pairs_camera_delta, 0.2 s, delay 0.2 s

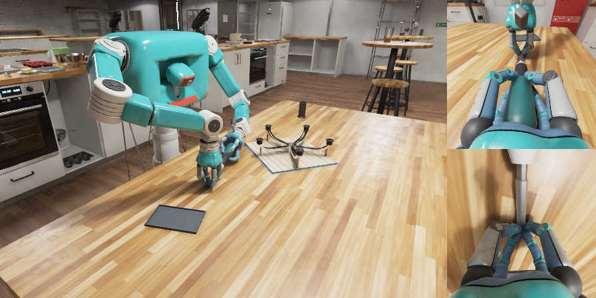R -47 114 965, 0 91 41, 43 37 -82, 3, tips 0 -8 121, 7 0 121, 0 9 121, -8 0 121. L 10 21 1097, -33 55 -77, -71 -68 -18, 24, tips 0 15 122, 15 0 121, 0 -22 122, -22 0 122. Base. Camera 512, 0 -91 -41

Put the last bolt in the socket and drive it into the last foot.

R: position x=+1 y=-1 z=+3 rotation rx=+0.2 ry=-0.1 rz=-0.1 grip=+21 thumb thumb_x=+0 thumb_y=-12 thumb_z=+2 index index_x=+13 index_y=+0 index_z=+2 middle middle_x=+0 middle_y=+11 middle_z=+2 ring ring_x=-12 ring_y=+0 ring_z=+2 | L: position x=+3 y=-6 z=+8 rotation rx=-0.1 ry=-0.1 rz=-0.1 grip=-15 thumb thumb_x=+0 thumb_y=-15 thumb_z=-8 index index_x=-25 index_y=-9 index_z=-16 middle middle_x=+0 middle_y=+32 middle_z=-21 ring ring_x=+30 ring_y=-9 ring_z=-19 | base forward=+0 left=+0 turn_left=+0.0
